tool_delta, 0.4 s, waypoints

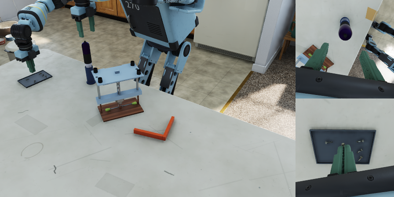R -608 713 1259, 0 100 0, 49 0 87, 2. L -282 486 1202, 0 100 0, 50 0 87, 66. Base. Camera 762, -1 58 81, 100 1 0

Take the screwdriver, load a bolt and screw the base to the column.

R500500500500500500498 L520497545500500500492 B500500500
